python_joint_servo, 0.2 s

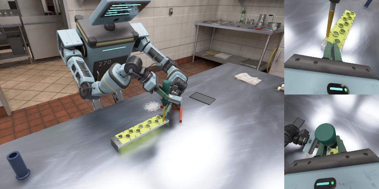R joints 88 4 -27 80 44 -84 -12, 685 -13 202, 47 56 -68, 77 -64 1, 29. L joints 84 23 -56 75 90 -47 136, 651 16 56, 29 -81 -51, -94 -34 0, 7. Torso joints 353. Base. Camera 1175 -518 601, -70 52 -49, 60 80 0
right.servo_j([1.544, 0.065, -0.476, 1.400, 0.761, -1.458, -0.214])
right.gripper.move(0.029)
left.servo_j([1.474, 0.404, -0.981, 1.301, 1.573, -0.815, 2.370])
left.gripper.move(0.007)
torso.move(0.353)
base.move(0.000, 0.000, 0.000)

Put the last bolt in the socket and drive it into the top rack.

right.servo_j([1.548, 0.065, -0.475, 1.391, 0.765, -1.459, -0.218])
right.gripper.move(0.000)
left.servo_j([1.474, 0.401, -0.986, 1.293, 1.569, -0.818, 2.370])
left.gripper.move(0.009)
